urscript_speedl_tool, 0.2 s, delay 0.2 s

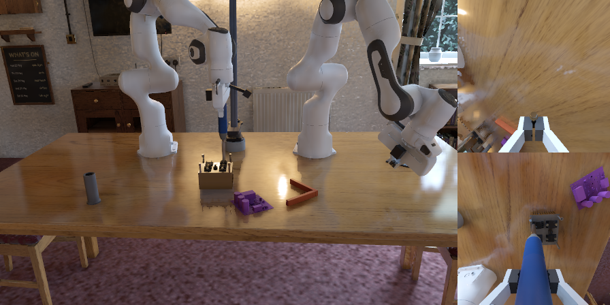R -36 320 1332, 0 100 1, -11 1 -99, 32. L 554 497 1223, -33 88 35, 50 47 -73, 3. Camera 585, -1 34 94, 100 4 0

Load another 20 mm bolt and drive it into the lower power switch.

speedl(in_tool([0.002, 0.002, 0.003, 0.00, 0.00, 0.00]), a=5) # right
rq_move(255) # right
speedl(in_tool([-0.158, -0.041, -0.005, 0.34, 0.03, -0.63]), a=5) # left
rq_move(255) # left
